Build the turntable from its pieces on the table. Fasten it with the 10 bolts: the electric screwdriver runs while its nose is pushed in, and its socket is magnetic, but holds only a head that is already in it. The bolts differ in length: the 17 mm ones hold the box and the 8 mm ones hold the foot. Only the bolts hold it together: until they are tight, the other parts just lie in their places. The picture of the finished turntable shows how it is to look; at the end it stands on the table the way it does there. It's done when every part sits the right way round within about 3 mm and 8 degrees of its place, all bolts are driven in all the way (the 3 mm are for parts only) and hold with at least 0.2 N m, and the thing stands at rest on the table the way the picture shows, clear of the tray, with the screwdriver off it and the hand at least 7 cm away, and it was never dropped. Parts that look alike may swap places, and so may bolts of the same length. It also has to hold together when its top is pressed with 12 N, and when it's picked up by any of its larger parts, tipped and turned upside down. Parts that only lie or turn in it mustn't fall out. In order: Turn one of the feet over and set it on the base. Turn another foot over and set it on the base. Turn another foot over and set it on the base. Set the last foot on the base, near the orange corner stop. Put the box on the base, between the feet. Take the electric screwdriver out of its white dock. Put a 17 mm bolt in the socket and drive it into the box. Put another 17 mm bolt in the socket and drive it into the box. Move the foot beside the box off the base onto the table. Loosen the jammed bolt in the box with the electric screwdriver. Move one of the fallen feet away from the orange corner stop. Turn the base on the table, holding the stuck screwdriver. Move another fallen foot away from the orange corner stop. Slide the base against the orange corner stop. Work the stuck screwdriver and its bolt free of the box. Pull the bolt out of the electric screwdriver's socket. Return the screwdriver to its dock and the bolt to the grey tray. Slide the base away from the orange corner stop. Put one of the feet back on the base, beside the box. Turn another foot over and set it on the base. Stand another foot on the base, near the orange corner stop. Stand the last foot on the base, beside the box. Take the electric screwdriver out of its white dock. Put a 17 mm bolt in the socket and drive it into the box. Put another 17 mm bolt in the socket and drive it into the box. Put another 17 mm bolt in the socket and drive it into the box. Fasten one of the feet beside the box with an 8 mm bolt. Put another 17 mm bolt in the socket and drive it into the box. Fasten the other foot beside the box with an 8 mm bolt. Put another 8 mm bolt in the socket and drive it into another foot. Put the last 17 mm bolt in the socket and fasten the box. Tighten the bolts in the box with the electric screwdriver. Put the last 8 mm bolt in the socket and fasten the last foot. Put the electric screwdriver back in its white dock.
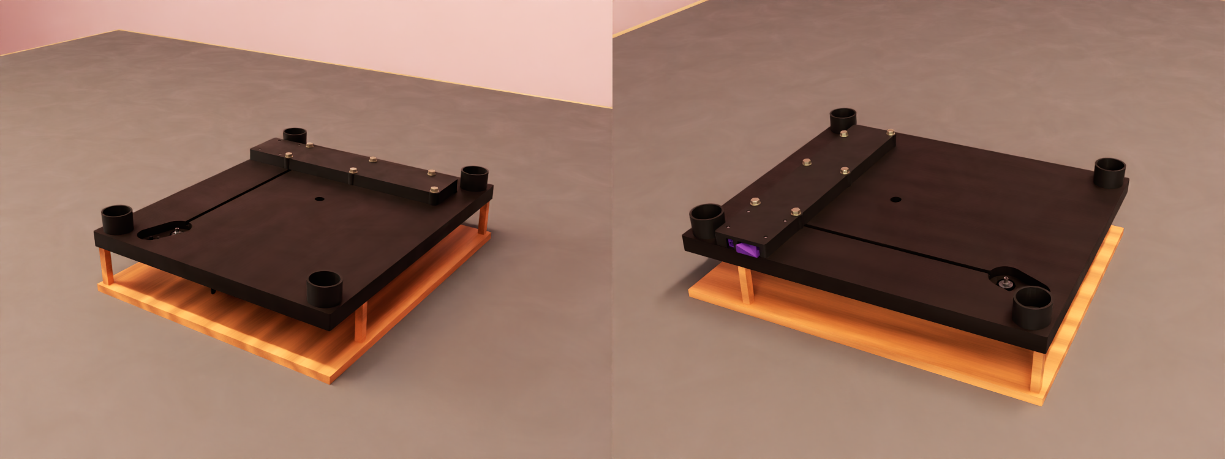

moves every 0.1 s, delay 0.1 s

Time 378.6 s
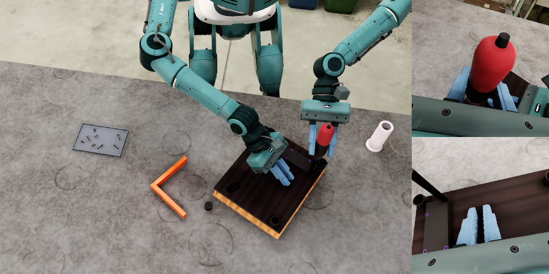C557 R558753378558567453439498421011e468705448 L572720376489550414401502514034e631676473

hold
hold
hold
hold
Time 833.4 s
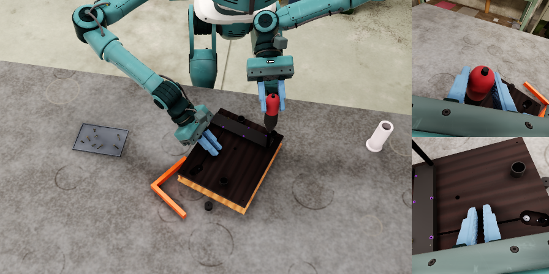C557 R510753401560571463450497414011e422700469 L544705399505543410400506497034e609663468

hold
hold
hold
hold
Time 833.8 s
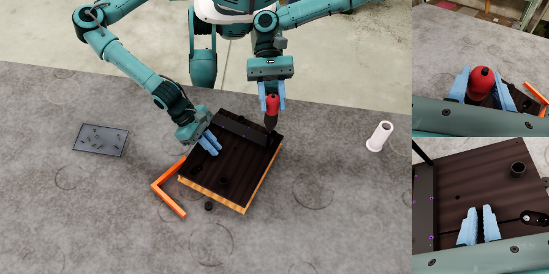C557 R510753401560571463450497414011e422700469 L544705399505543410400506497034e609663468

hold
hold
hold
hold
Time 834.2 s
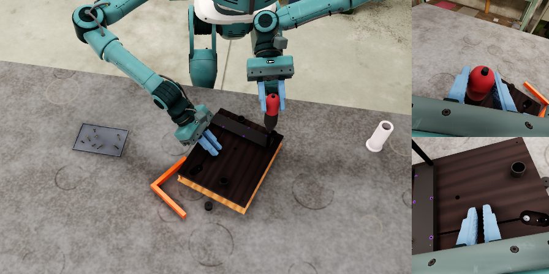C557 R510753401560571463450497414011e422700469 L544705399505543410400506497034e609663468

hold
hold
hold
hold
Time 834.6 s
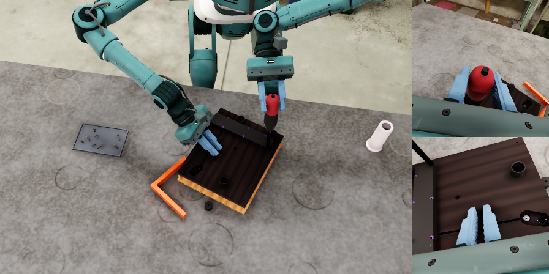C557 R510753401560571463450497414011e422700469 L544705399505543410400506497034e609663468

hold
hold
hold
hold
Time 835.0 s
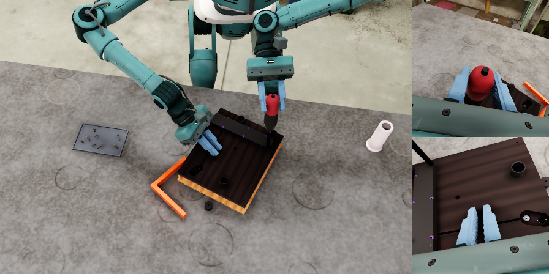C557 R510753401560571463450497414011e422700469 L544705399505543410400506497034e609663468

hold
hold
hold
hold
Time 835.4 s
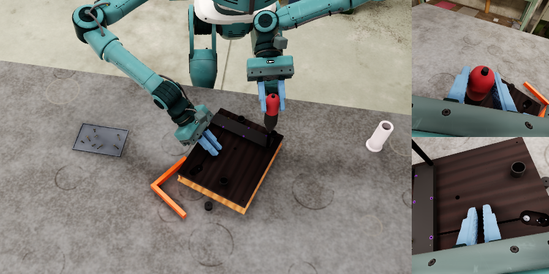C557 R510753401560571463450497414011e422700469 L544705399505543410400506497034e609663468

hold
hold
hold
hold
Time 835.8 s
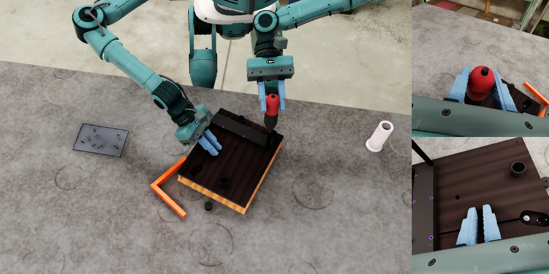C557 R510753401560571463450497414011e422700469 L544705399505543410400506497034e609663468

hold
hold
hold
hold
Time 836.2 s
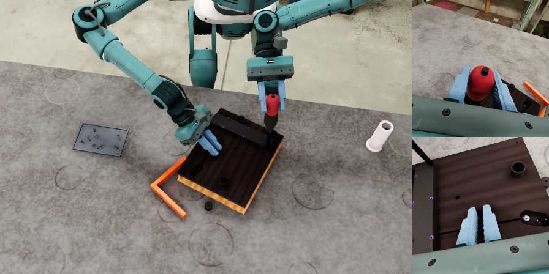C557 R510753401560571463450497414011e422700469 L544705399505543410400506497034e609663468

hold
hold
hold
hold
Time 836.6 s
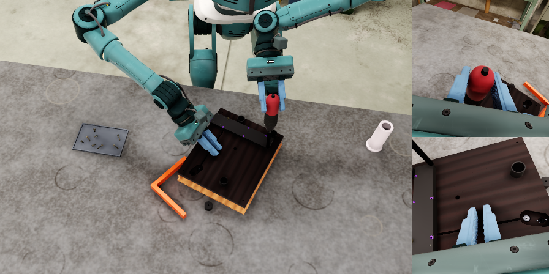C557 R510753401560571463450497414011e422700469 L544705399505543410400506497034e609663468

hold
hold
hold
hold
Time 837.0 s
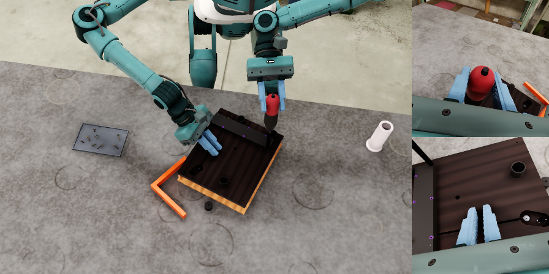C557 R510753401560571463450497414011e422700469 L544705399505543410400506497034e609663468

hold
hold
hold
hold
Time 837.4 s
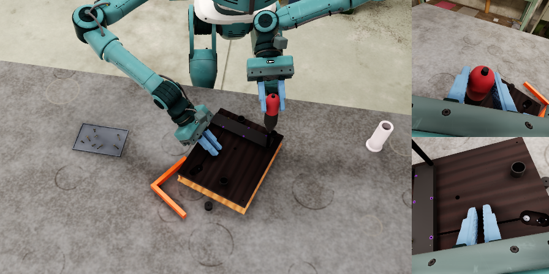C557 R510753401560571463450497414011e422700469 L544705399505543410400506497034e609663468

hold
hold
hold
hold
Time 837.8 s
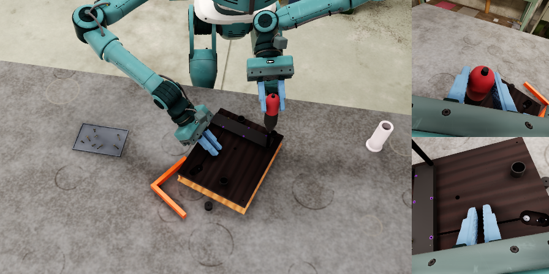C557 R510753401560571463450497414011e422700469 L544705399505543410400506497034e609663468

hold
hold
hold
hold
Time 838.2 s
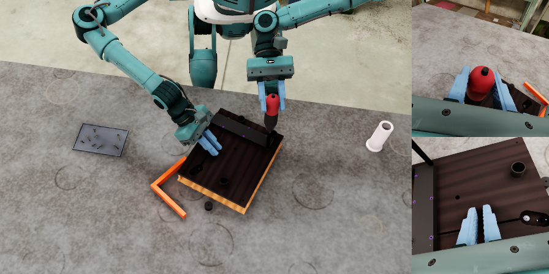C557 R510753401560571463450497414011e422700469 L544705399505543410400506497034e609663468

hold
hold
hold
hold
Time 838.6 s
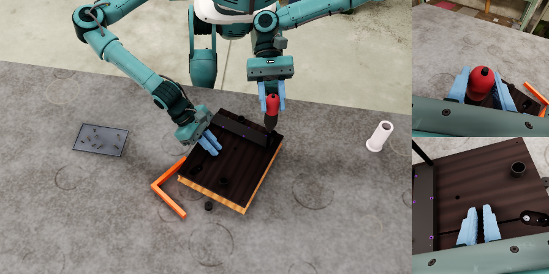C557 R510753401560571463450497414011e422700469 L544705399505543410400506497034e609663468

hold
hold
L500502497500500500522
hold
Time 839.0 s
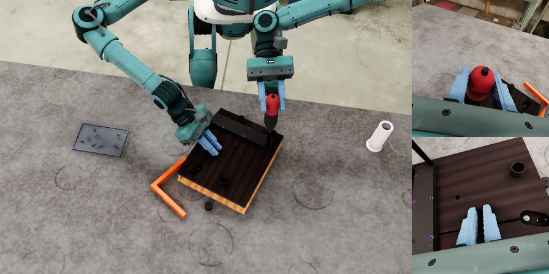C557 R510753401560571463450497414011e422700469 L544705399505543410400506498034e609663468

L500502498
hold
hold
hold
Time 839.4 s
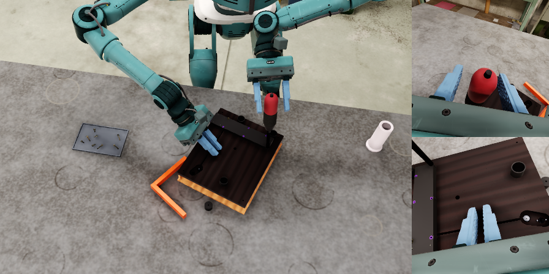C557 R510753401560571463450497414011e422700469 L544705399505542410400506497056e609663468

hold
hold
L499499502
L499496511
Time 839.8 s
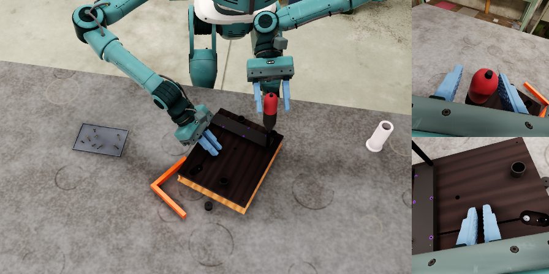C557 R510753401560571463450497414011e422700469 L544705400505542410400506497056e609663468

L499492519e502489506
L498491522
L497490523
L498491522
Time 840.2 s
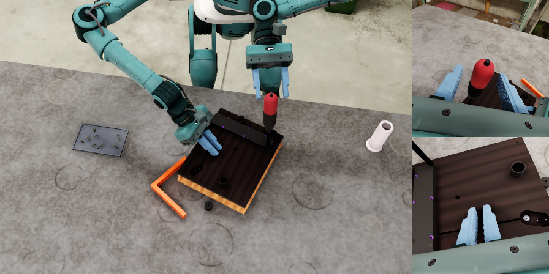C557 R510753401560571463450497414011e422700469 L543701410505542409400506498056e610658471

L498491521
L498492518
L498494513
L499498505
